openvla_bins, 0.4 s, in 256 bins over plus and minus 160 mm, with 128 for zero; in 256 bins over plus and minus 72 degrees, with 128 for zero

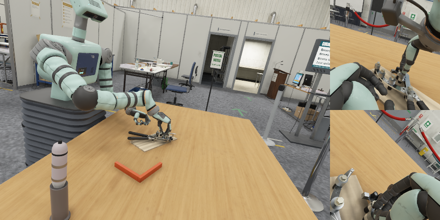R -5 116 950, -3 94 34, 97 11 -22, 0, tips 13 33 104, 20 45 105, 5 46 105. L -116 83 996, 20 76 -62, -94 -3 -34, 4, tips 15 -27 90, 15 -52 91, 5 -36 62. Base. Camera 449, 14 -94 -30

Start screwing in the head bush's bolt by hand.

128 127 129 126 176 144 0 128 128 128 128 128 128 128 128 128 128 128 128 128 128 128 13 128 128 128 128 128 128 128 128 128 128 128 128
